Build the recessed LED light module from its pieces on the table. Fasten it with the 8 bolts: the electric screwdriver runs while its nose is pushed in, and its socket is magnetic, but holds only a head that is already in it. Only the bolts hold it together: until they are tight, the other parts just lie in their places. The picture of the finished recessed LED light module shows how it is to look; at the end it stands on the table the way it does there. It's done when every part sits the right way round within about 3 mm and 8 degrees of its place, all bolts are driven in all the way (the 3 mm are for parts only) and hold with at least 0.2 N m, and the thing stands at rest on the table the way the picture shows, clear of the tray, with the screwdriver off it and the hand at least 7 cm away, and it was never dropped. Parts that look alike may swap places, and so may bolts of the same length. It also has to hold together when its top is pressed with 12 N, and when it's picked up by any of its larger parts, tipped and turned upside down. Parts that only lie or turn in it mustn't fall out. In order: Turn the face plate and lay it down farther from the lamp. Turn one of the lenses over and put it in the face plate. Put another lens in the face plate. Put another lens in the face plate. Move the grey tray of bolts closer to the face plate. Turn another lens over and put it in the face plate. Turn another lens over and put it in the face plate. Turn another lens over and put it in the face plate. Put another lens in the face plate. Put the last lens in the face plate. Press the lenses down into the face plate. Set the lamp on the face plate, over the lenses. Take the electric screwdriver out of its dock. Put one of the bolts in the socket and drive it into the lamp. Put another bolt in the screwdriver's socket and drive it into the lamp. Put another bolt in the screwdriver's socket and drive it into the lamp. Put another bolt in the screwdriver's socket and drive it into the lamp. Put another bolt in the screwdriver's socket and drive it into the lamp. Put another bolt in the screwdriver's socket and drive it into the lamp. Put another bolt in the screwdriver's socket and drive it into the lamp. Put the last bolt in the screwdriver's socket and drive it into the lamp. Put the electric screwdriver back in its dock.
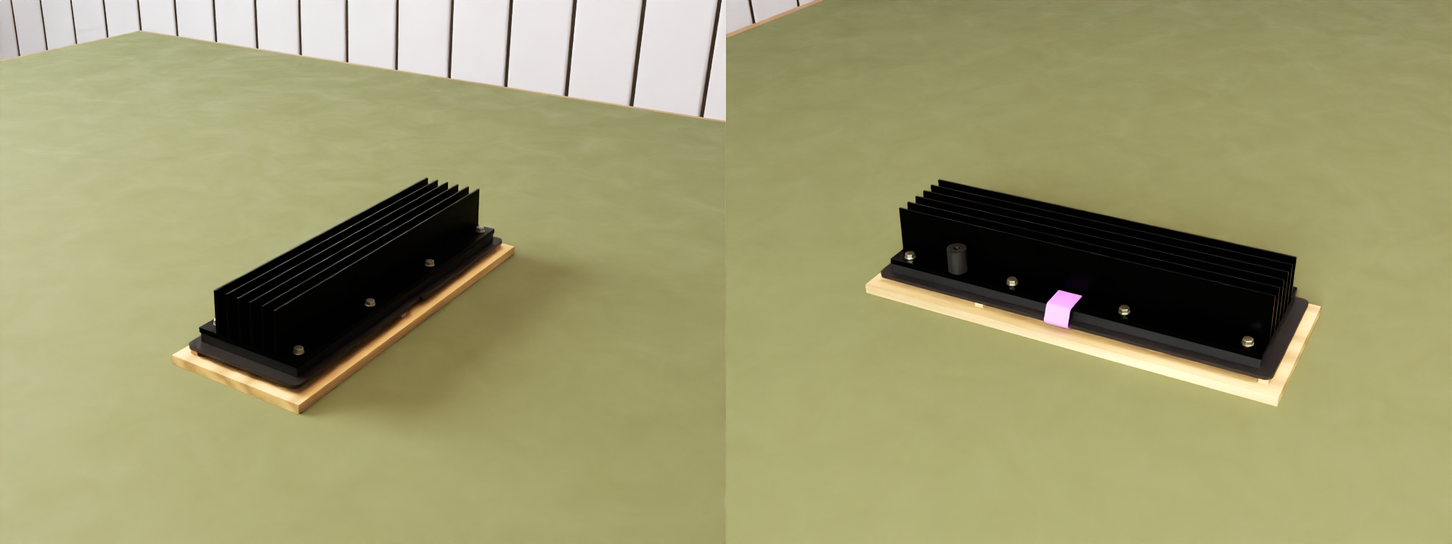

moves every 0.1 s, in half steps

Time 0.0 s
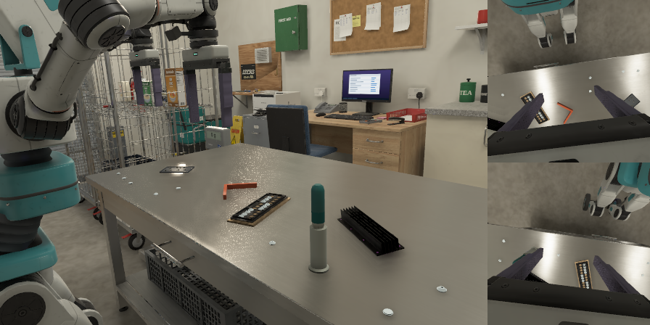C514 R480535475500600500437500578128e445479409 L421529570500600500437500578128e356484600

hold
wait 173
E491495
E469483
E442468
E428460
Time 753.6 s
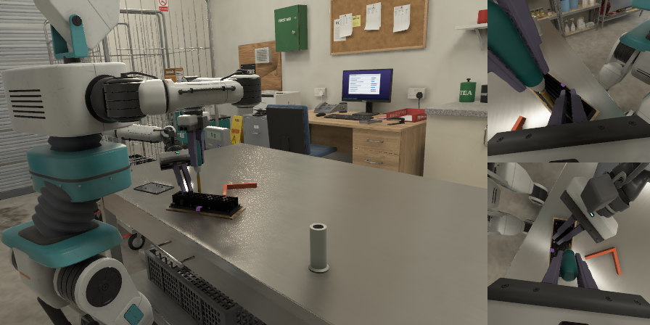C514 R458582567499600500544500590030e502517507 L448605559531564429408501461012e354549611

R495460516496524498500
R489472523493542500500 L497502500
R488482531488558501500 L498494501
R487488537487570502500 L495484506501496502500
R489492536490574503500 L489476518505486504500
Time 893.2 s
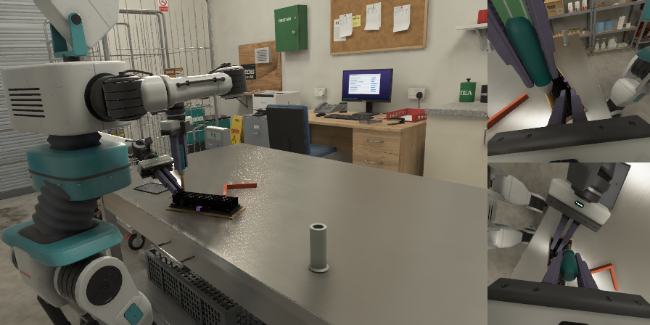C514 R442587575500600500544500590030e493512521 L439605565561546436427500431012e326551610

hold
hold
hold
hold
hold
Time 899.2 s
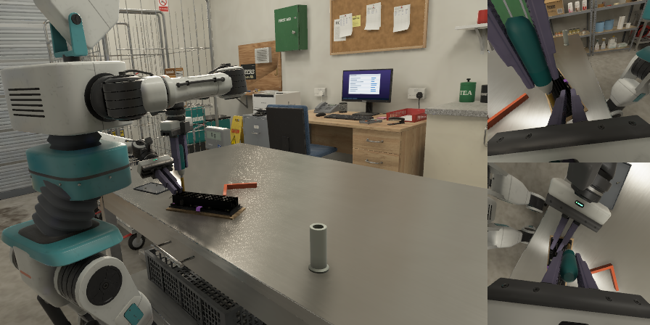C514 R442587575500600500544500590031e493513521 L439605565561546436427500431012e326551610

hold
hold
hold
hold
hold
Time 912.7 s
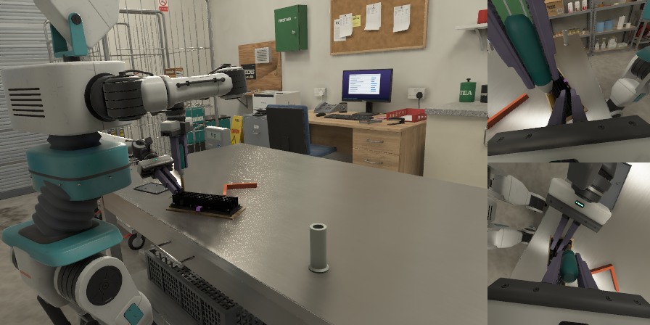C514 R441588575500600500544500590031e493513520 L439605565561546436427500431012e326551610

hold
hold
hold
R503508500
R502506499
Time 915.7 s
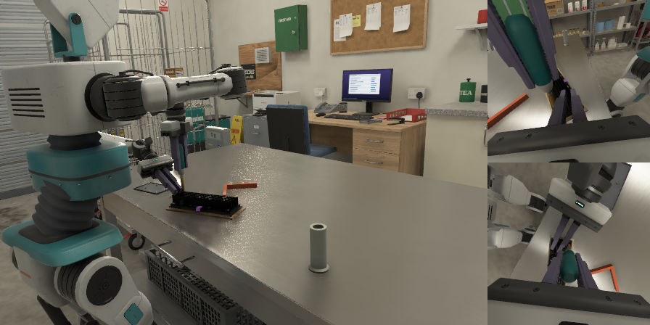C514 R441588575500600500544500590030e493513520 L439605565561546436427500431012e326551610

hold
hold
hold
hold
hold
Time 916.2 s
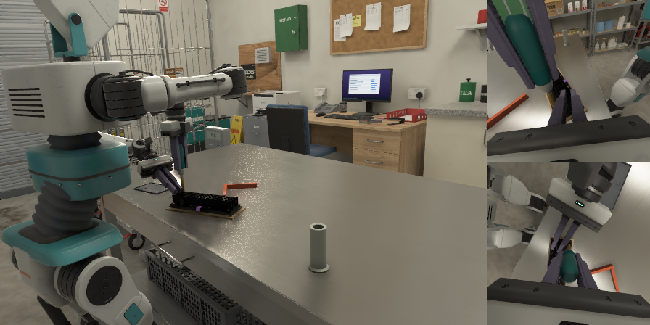C514 R441588575500600500544500590030e493513520 L439605565561546436427500431012e326551610

hold
hold
hold
hold
hold
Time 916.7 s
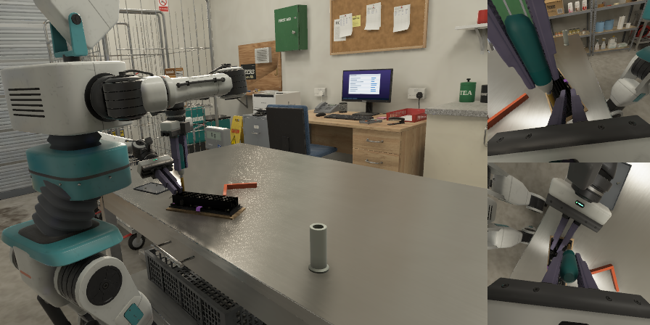C514 R441588575500600500544500590030e493513520 L439605565561546436427500431012e326551610

hold
hold
hold
hold
hold
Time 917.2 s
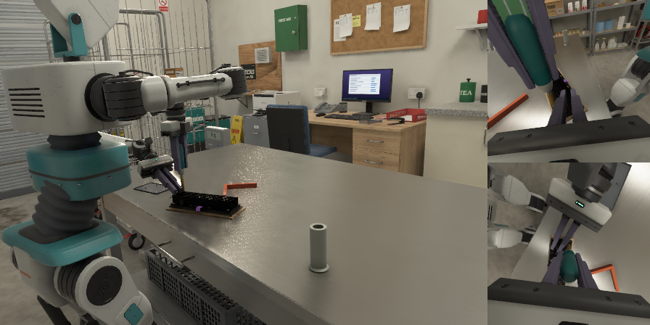C514 R441588575500600500544500590030e493513520 L439605565561546436427500431012e326551610

hold
hold
hold
hold
hold
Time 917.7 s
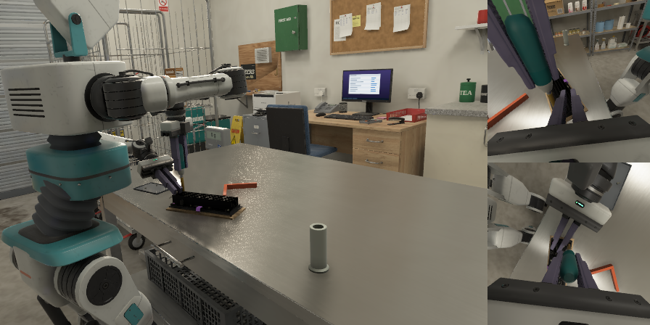C514 R441588575500600500544500590030e493513520 L439605565561546436427500431012e326551610

hold
hold
hold
hold
hold
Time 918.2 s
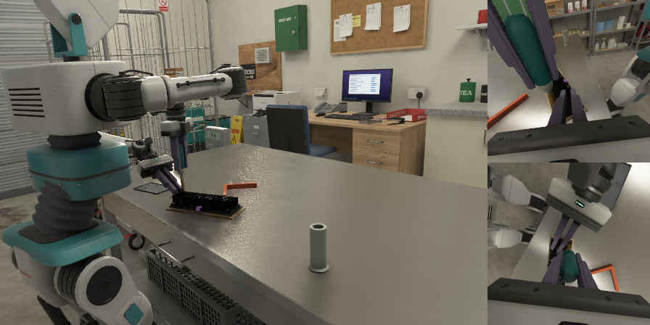C514 R441588575500600500544500590030e493513520 L439605565561546436427500431012e326551610

hold
hold
hold
hold
hold
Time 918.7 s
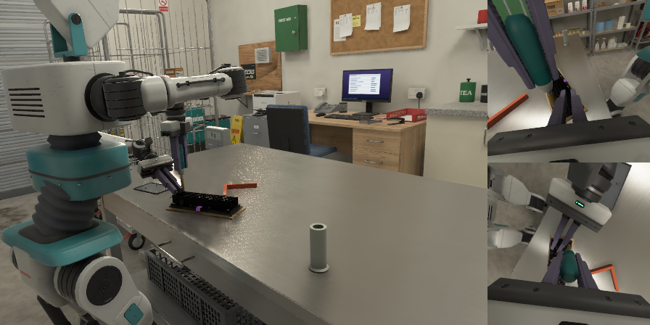C514 R441588575500600500544500590030e493513520 L439605565561546436427500431012e326551610

hold
hold
hold
hold
hold
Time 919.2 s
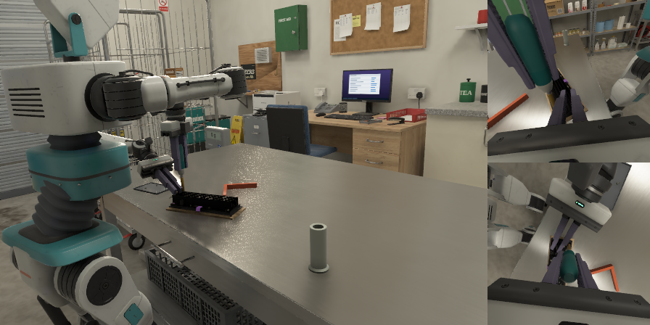C514 R441588575500600500544500590030e493513520 L439605565561546436427500431012e326551610

hold
hold
hold
hold
hold
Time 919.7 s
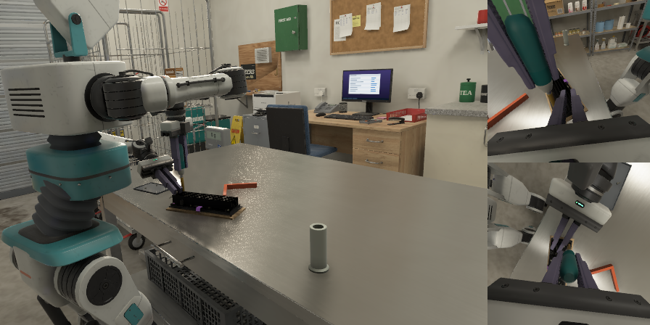C514 R441588575500600500544500590030e493513520 L439605565561546436427500431012e326551610

hold
hold
hold
hold
hold
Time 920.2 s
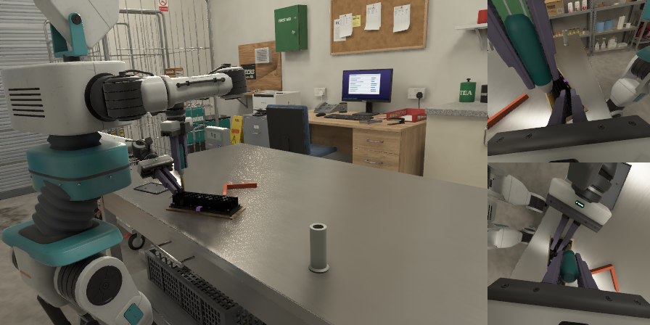C514 R441588575500600500544500590030e493513520 L439605565561546436427500431012e326551610

hold
hold
hold
hold
hold
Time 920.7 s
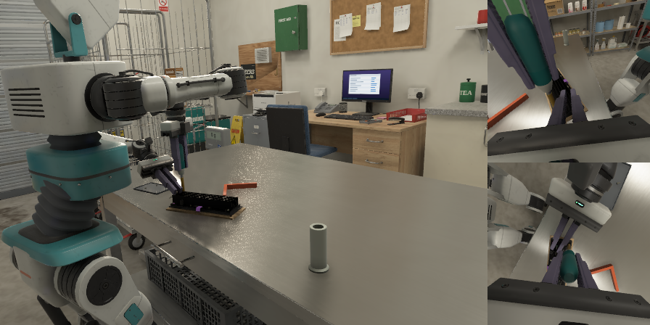C514 R442588575500600500544500590030e493513520 L439605565561546436427500431012e326551610

hold
hold
hold
hold
hold
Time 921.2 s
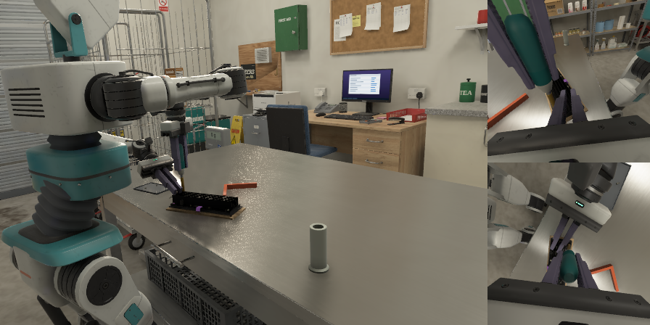C514 R441588575500600501544500590030e493513520 L439605565561546436427500431012e326551610

hold
hold
hold
hold
hold
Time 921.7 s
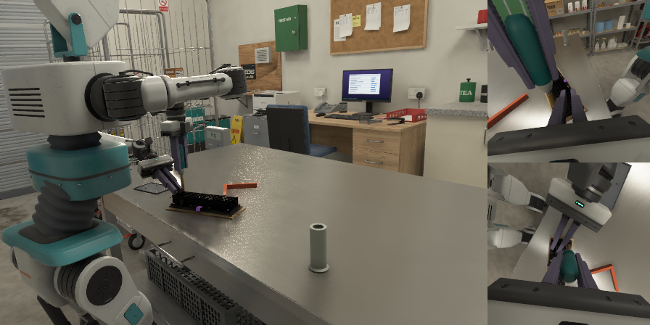C514 R441588575500600500544500590030e493513520 L439605565561546436427500431012e326551610

hold
hold
hold
hold
R502504499
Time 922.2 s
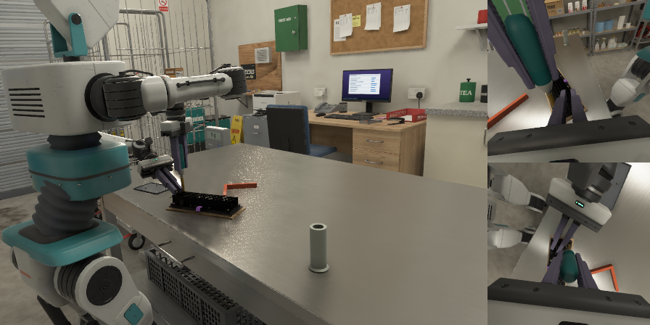C514 R441588575500600500544500590030e493513520 L439605565561546436427500431012e326551610

R502498499e500492500
R502492499
R500484500
R498470501
R500462503
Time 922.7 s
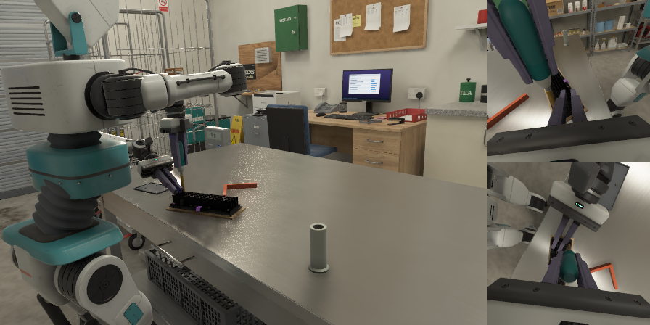C514 R442585575500600500544500590030e493510520 L439605565561546436427500431012e326551610

R502456503
R504452502
R507460500
R508474497
R506488498 L497502500
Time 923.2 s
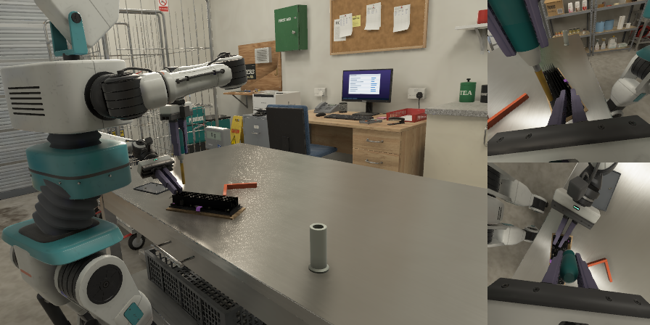C514 R443573575500600500544500590030e493505519 L439605565561546436427500431012e326551610

R502496499 L496490501
R500498500 L486482515
L467480537
L449486553
L438494561
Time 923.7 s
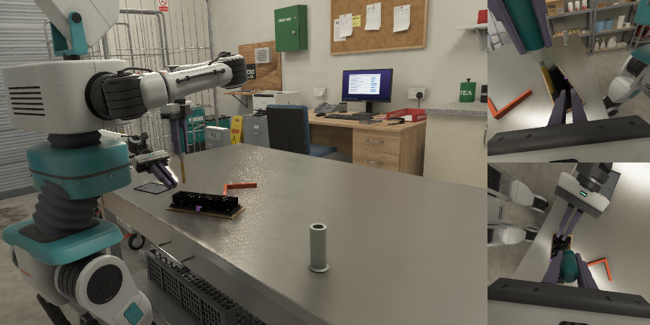C514 R443573575500600500544500590030e493505519 L432601572561547436427500431012e319547610

L438502564501500502500
L443504565505500504518
L454512569512496513500
L466524575522492523500
L479530575530490530500
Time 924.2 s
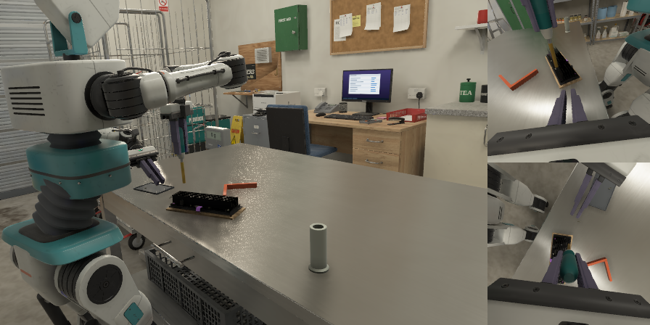C514 R443573575500600500544500590030e493505519 L417604591558559443430500429015e310540610

L489534573533490535500
L495530564531490535500
L495524551526492528500
L495518536518494521500
L498512524512496513500
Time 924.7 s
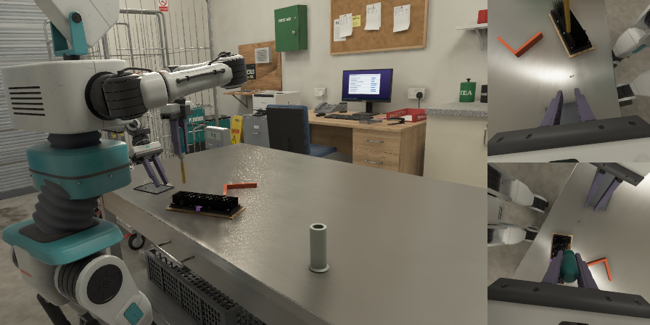C514 R443573575500600500544500590030e493505519 L415611607541584466436500423030e317534614

L500506513508498507500
hold
hold
hold
hold
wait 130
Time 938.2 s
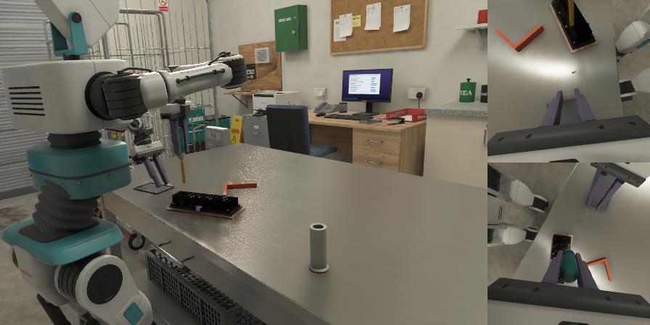C514 R443573575500600500544500590030e493505519 L415612609539587469437501423030e318533615

R503498500500506500500 L500500497502496503500
R504496499497516500500 L503498490507494510500e513486508
R510494500494530499500 L507498482512486519500
R517492500493544500500 L511496474519474528500
R524490499490560503500e502490496 L512494469521460535500
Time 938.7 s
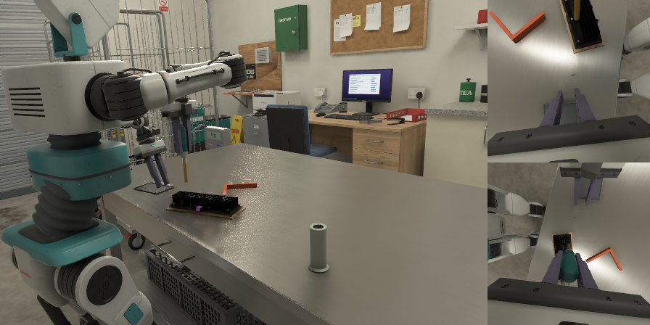C514 R446572575499600495568504573030e493505519 L417611604527595484449500414030e324530617

R530490497488570504500 L514494465517446537500
R535490497488574504500 L512496466511434532500
R538490494489576506500 L510498470505424524500
R540488490489578508500 L509500476502418519482
R544490485491578512500 L508504477499418516500
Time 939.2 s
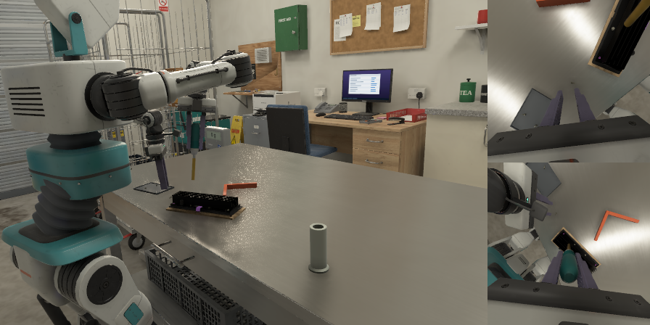C514 R456569573486598489599515508030e497504514 L420611596505600502515501401030e345528618

R546492481494578512500 L507506480495418514500e544508492
R544492475494578512500 L507510482494418512500
R540492470495576514500 L508512484491420512500
R538492467498576514500e535500409 L511514484490422510500
R534492465500576513500 L510514487492432509500
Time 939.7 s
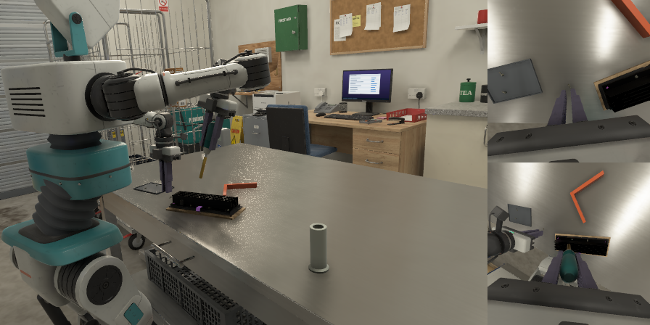C514 R467568566470595501579526444030e507506493 L422614592496600495575500434012e354532616

R528492464501572512500 L508512491494446505500
R522494466503562510500 L505510496495460504500
R516494471503550510500 L503506498496474501500
R512496479502536506500 L503504498497486500500
R506498485501524504500
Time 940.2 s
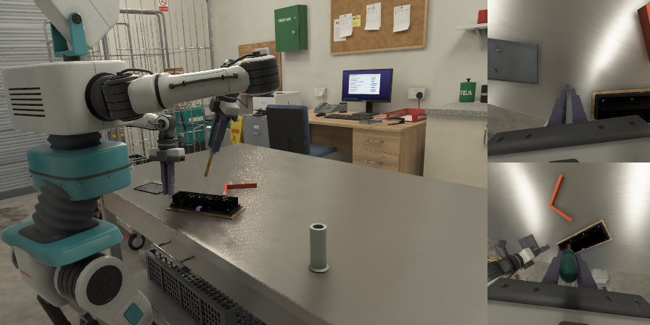C514 R473567558467592522534533412030e511507470 L424616590495599489593500464012e355536615

R501498492500516503500
R500498497
hold
hold
R500500500503500500500
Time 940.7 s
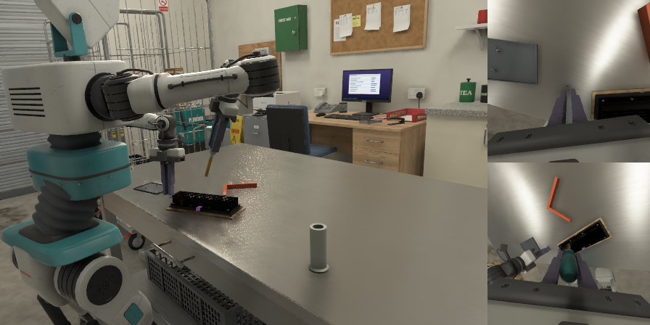C514 R473567557467592524529534411030e511508468 L424616590495599489593500464012e355536615

hold
R502498499500500500500
R500498500
hold
hold
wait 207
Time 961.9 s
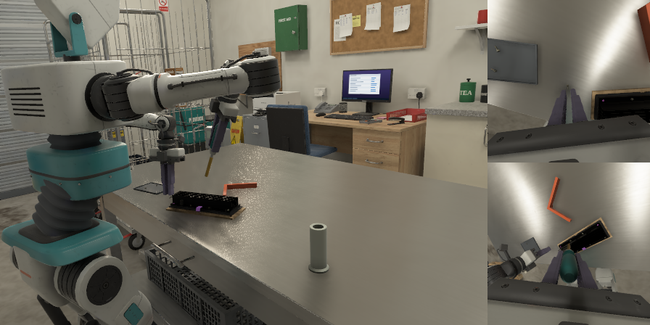C514 R473567557467591524529534411030e511508467 L424616590495599489593500464012e355536615

L498504501
L498508501500502500500
L498508501
L500508500
L500510500500502500500
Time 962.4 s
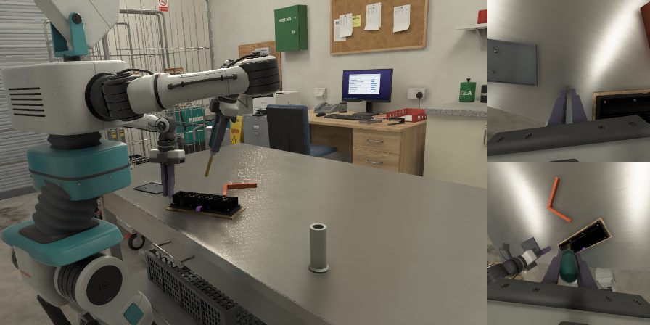C514 R473567557467591524529534411030e511508467 L424618591495599489593500463012e355536614

L500510500
L500508500
hold
L500504500
L500504500
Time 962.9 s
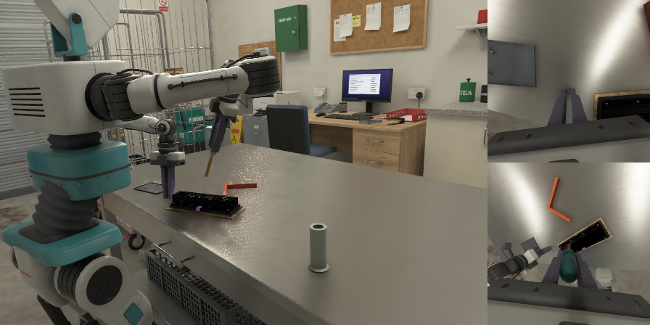C514 R473567557467591524529534411030e511508467 L424620591495599489593500462012e355537614

L500504500
L500504500
L498504501
L498506501
L498508501
L500500500
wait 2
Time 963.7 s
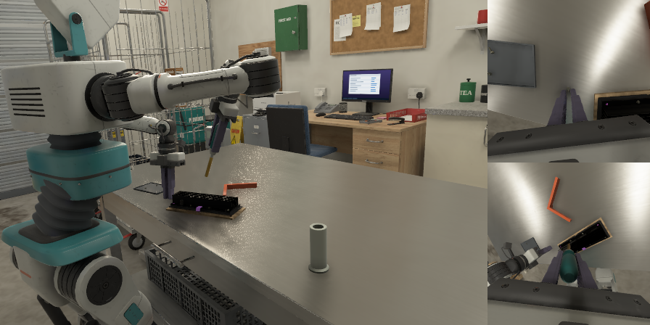C514 R473567557467591524529534411030e511508467 L424620591495599489593500462012e355537614

hold
hold
hold
L498500501500500500488
hold
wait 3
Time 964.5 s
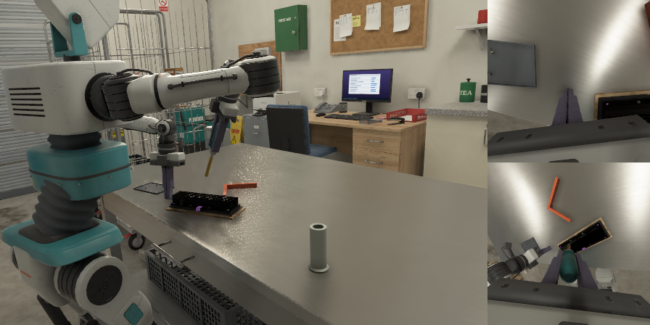C514 R473567557467591524529534411030e511508467 L423620591495599489593500462001e355537614

hold
hold
hold
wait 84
L500496500
L500488497
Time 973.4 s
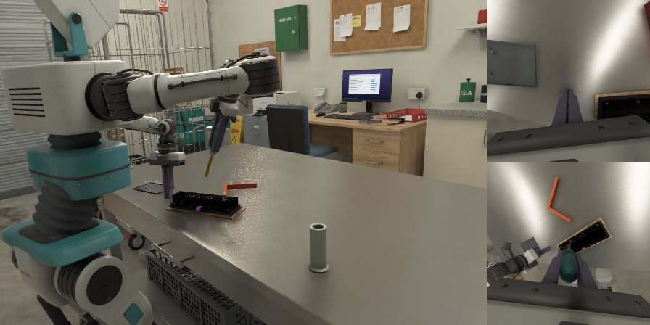C514 R473567557467591524529534411030e511508467 L423620591495599489593500462002e355537614

L499482498502508499500
L498484501504522499500
L496488505508542497500
L495492506508560494500
R495498504 L494496509508572491500
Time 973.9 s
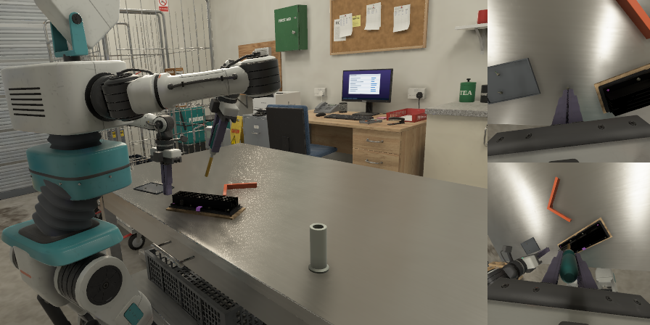C514 R473567557467591524529534411030e511508467 L423616592496600496572500431002e355534615

R489500508 L496498511510578490500
R478504521 L497496512508582487500
R465506536 L498496514505582486500
R451508549 L500494517502580483500
R440510560 L505494516500580480500e454484509
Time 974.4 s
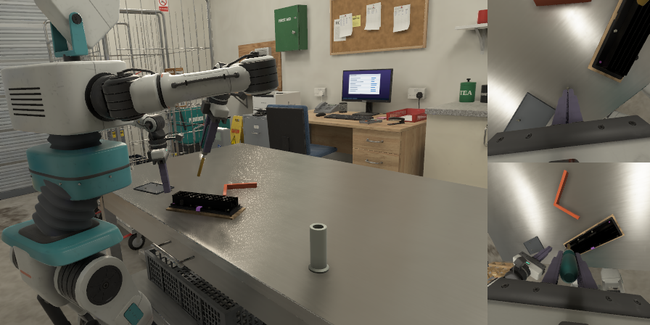C514 R465568565467591524529534411030e511507477 L422615595508600501510500400002e347531617

R434514566 L509494516497578472500
R434516566 L511496512490570460500
R438518561 L512498509483558450500
R443520555 L513496508476542448500
R452524546 L513496508473530450500
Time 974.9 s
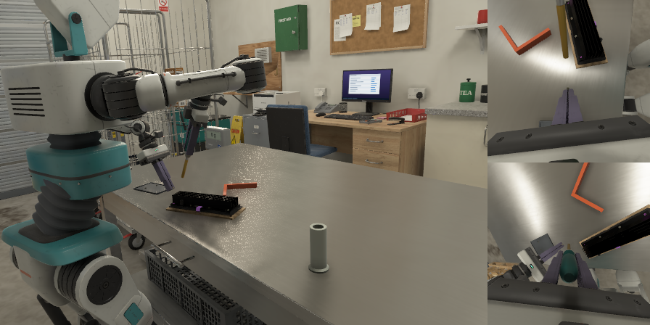C514 R446574583467592524529534411030e505508500 L426614598543586473449499414002e326533617

R463528535e481506544 L512496506474522455500
R477530522 L510498503480514463500
R488524511 L506498501485508474500
R498516504 L504500499491506484500
R500506500
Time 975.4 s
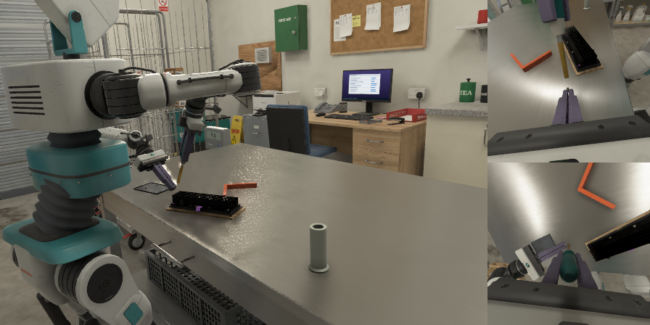C514 R442581588467591524529534411030e502511507 L427613599560567456440500420002e319542612

hold
L500498500
hold
hold
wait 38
R492500506
